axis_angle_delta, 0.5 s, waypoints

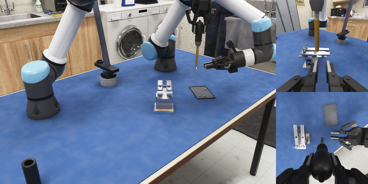R 479 163 367, 0 1 -100, 71 71 1, 35. L 518 218 192, -69 -69 -23, -71 71 0, 16. Camera 1119 -760 592, -68 59 -44, 66 75 -1

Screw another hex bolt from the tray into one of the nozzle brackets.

right position: -1.1 -13.6 -3.3; rotation: 0.54 0.84 0.00 1.8; gripper: 0.0
left position: -0.8 3.7 -2.1; rotation: 0.76 -0.04 0.65 23.8; gripper: 1.0
